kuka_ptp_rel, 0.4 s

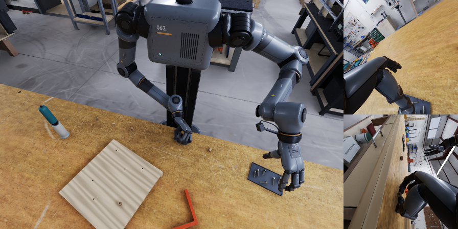R joints -7 22 -73 94 -75 -42 41, 326 78 767, 73 -15 -67, 37 90 20, 0, tips 18 33 107, 25 57 108, 6 44 68, -13 41 61. L joints -24 66 5 127 32 -65 58, 456 446 951, 0 0 -100, -90 -43 0, 96, tips 17 13 122, 29 -106 123, 6 -107 125, -18 -107 121. Torso joints 707. Base. Camera 780 136 1542, -63 -15 -76, -25 97 2

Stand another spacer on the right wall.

R: PTP_REL {A1 -0.43, A2 0.40, A3 0.43, A4 2.23, A5 1.97, A6 0.00, A7 -2.68}
R: GRIP(0.0)
R: SET_index({index_x 1.0, index_y -1.2, index_z 0.5})
R: SET_middle({middle_x 0.0, middle_y 0.1, middle_z -3.7})
R: SET_ring({ring_x -0.1, ring_y 0.5, ring_z -2.8})
